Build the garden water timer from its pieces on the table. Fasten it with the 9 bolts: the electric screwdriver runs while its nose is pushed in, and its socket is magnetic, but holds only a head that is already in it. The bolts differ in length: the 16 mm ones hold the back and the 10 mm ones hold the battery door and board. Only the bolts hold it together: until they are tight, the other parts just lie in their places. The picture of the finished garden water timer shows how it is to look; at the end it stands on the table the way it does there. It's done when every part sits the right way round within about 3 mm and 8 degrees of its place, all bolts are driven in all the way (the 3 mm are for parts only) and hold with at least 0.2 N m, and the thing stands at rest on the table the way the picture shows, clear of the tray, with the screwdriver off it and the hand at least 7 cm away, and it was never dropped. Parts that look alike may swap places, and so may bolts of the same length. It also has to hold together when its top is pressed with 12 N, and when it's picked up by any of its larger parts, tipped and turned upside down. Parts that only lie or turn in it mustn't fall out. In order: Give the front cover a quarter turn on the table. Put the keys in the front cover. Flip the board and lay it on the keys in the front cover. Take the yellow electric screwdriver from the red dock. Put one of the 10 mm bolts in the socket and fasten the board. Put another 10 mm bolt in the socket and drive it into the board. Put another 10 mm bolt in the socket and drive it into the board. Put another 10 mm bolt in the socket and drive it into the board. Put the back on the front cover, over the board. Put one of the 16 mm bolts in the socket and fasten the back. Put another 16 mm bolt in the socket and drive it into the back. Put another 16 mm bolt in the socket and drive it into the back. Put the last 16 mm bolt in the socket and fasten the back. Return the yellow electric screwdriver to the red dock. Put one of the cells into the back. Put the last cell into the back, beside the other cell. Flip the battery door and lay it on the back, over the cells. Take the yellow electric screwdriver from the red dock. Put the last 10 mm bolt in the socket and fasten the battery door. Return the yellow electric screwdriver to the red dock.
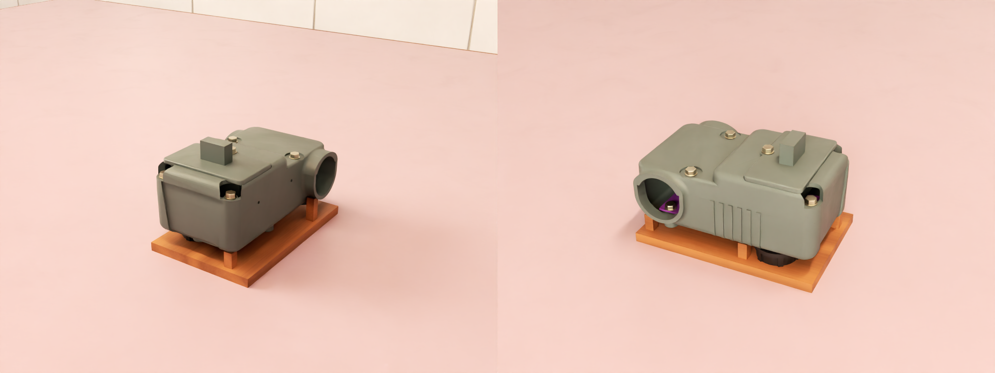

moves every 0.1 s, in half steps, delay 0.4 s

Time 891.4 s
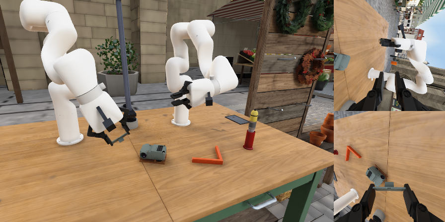C520 R463575392543588518425546452058e381481462 L508550423410517461488402485023e526481527

R547438548458436456500 L500502500
R548440544458440456500 L500500500500500500496
R546446541459446459500
R534460532467460466500 L500500500
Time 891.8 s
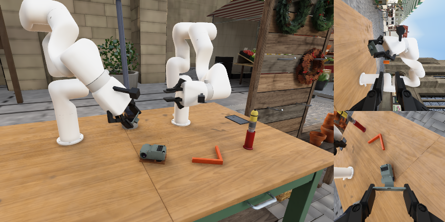C520 R474563403557579524477544413058e376481467 L503547423408501460499400500024e528481525

R523472523477474477500
R509490510489488489500
hold
hold
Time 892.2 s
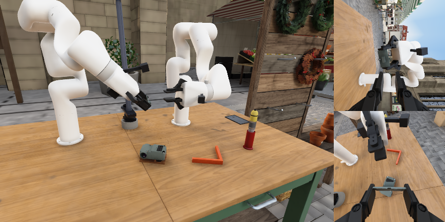C520 R483551412568567530528514405058e373481470 L503547423408500460500400500021e528481525

hold
hold
R500500500
hold
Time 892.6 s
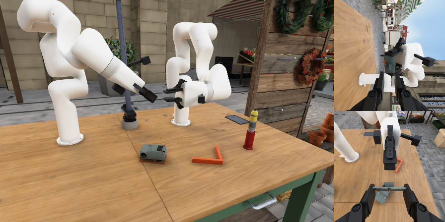C520 R486547416571563531540500408058e372481470 L503547423408500460500400500022e528481525

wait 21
L494500498
L483498493498502499500
L472498490
L466498488498502499500
L466498488
L471500488
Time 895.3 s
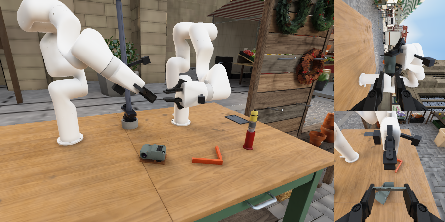C520 R486547416571563531540500408058e372481470 L502547422408500460500400500022e528481525

L474500489
L480500491500500500500
L487498495
hold
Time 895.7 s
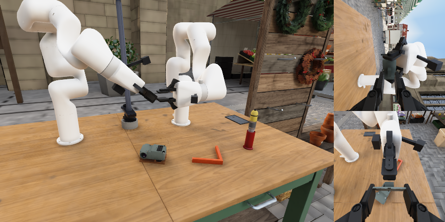C520 R486547416571563531540500408058e372481470 L495547419408500462499400501022e528481524

hold
L500500500500500500478
hold
hold
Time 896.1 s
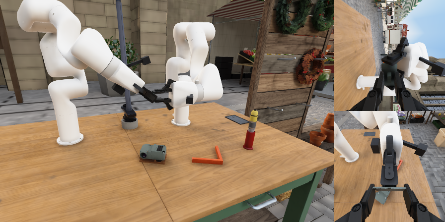C520 R486547416571563531540500408058e372481470 L492547418408500462500400501022e528481523

hold
hold
hold
hold
hold
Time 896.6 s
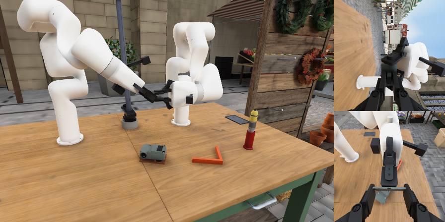C520 R486547416571563531540500408058e372481470 L492547418408500462500400501010e528481523

hold
hold
hold
hold
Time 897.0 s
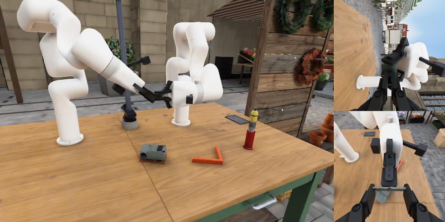C520 R486547416571563531540500408058e372481470 L492547418408500462500400501007e528481523

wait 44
R500500500500500500515
hold
hold
hold
hold
hold
hold
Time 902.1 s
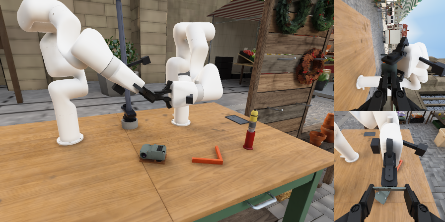C520 R486547416571563531540500408064e372481470 L492547418408500462500400501007e528481523

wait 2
R491500496
R478502491
R465500481 L509500504
R459498478 L523500508498500499500
R455496463 L529506508488500488500
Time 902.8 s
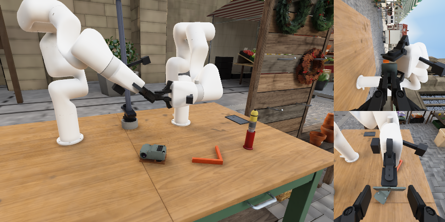C520 R486547416571563531540500408073e372481470 L492547418408500462500400501007e528481523

R454500446 L522514509474502474500
R447498430 L510522507459506459500
R439500424 L502530501448508448500
R429502418 L494534498444514442500
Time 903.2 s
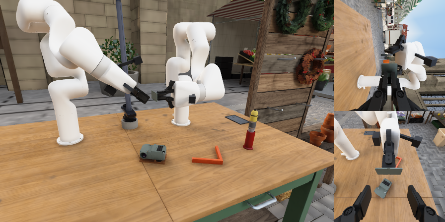C520 R479547411571563531540500408073e370481472 L495547419408501461498400503007e528481524

R425504425 L497536497444516442500
R428502435 L500538496443520441500
R435500444 L499540497446526442500e478502510
R448500458 L496538498449530441500
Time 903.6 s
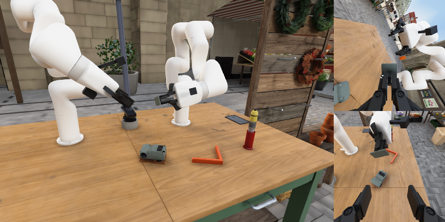C520 R467547396572563531540500408073e372481468 L497552420409518463469411534007e526481526

R464498472 L498538499450534444500
R483498489 L498538499452538445500
R492500494 L498538499454542446500
L496538498455546446500
